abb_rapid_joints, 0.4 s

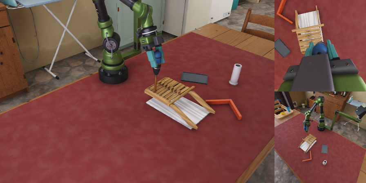R joints -45 -16 -43 121 -29 56 -9, 355 -29 247, 41 1 -91, 4 -100 1, 40. Camera 985 -755 771, -59 56 -58, 69 73 1
MoveAbsJ [-44.9,-16.1,-43.2,120.8,-29.1,55.9,-9.3], vmax, fine, tool0;
g_MoveTo 40.4;

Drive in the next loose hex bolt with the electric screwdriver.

MoveAbsJ [-44.8,-15.9,-43.2,120.8,-29.3,56.1,-9.4], vmax, fine, tool0;
g_MoveTo 0.3;
